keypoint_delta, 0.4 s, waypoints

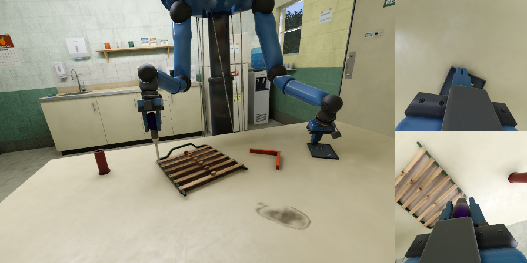R -204 233 737, -1 98 -20, -100 -1 1, 39. L 536 392 840, 5 91 41, 99 0 -12, 2. Base. Camera 412, -3 33 94, 100 8 0

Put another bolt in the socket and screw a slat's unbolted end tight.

R499500502489501501509501501 L500501501496500500505500499 B500500500
